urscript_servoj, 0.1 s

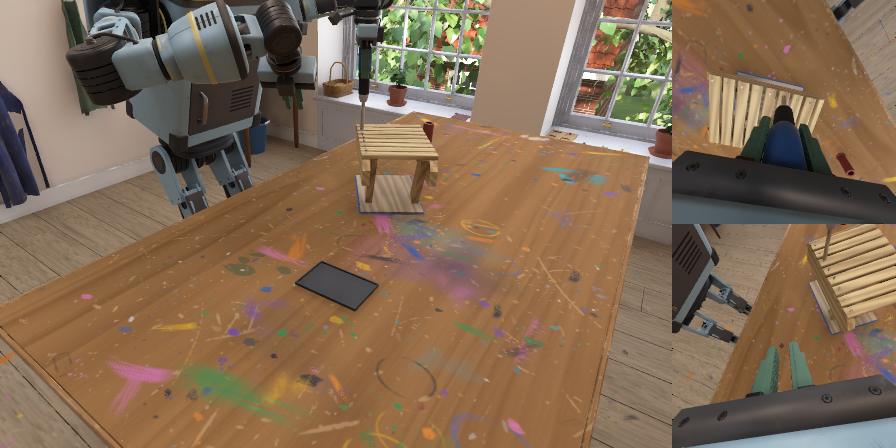R joints 97 43 -70 96 -61 88 115, 446 -130 317, -31 54 -78, 87 50 0, 15. L joints 125 40 -94 109 104 -92 -74, 439 167 338, 1 0 -100, -60 80 0, 36. Torso joints 471. Base. Camera 1076 -859 563, -50 71 -50, 81 58 2
servoj([1.7000, 0.7468, -1.2243, 1.6788, -1.0656, 1.5356, 2.0033]) # right
rq_move(220) # right
servoj([2.1818, 0.6988, -1.6478, 1.9101, 1.8185, -1.6067, -1.2951]) # left
rq_move(171) # left
set_torso([0.471])
set_base([0.000, 0.000, 0.0000])

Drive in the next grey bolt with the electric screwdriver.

servoj([2.1747, 0.7008, -1.6498, 1.9143, 1.8156, -1.5992, -1.2934]) # left
rq_move(255) # left
set_base([0.000, 0.000, -0.0002])
